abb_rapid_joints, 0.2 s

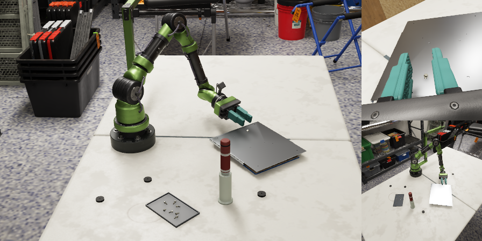R joints -54 48 -18 122 -112 77 -34, 420 60 71, 72 -67 -20, -68 -73 0, 30. Camera 422 -1718 1019, -12 87 -47, 99 11 -4
MoveAbsJ [-54.2,47.7,-17.9,121.6,-111.7,76.5,-33.8], vmax, fine, tool0;
g_MoveTo 30.0;

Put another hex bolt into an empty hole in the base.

MoveAbsJ [-51.8,44.1,-15.8,121.9,-108.1,78.0,-38.1], vmax, fine, tool0;
